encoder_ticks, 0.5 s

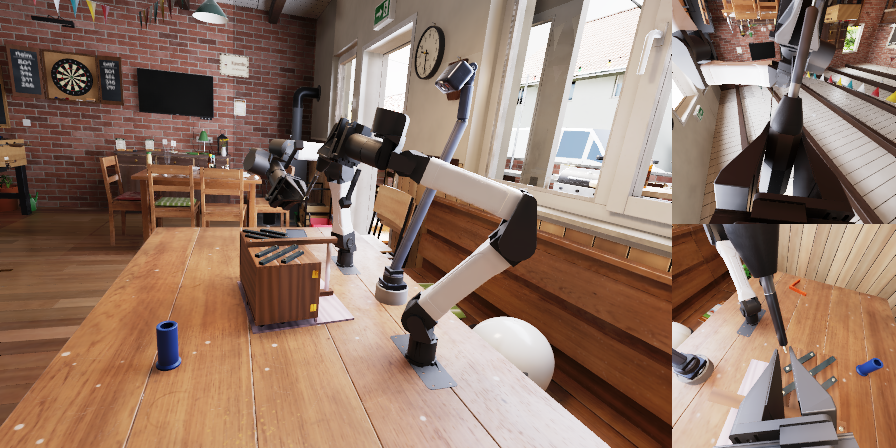R joints 28 11 77 71 31 97, 299 19 322, -24 85 -47, 88 40 26, 14. L joints 37 -38 112 5 59 -10, 253 51 436, 36 -92 16, 88 39 26, 34. Camera 474 923 483, -28 -93 -24, -96 27 7
2368,2169,2923,2859,2396,3152,14,2471,1616,3323,2109,2718,1937,34

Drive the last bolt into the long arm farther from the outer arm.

2266,2215,2877,2929,2371,3071,14,2471,1616,3323,2109,2718,1937,23
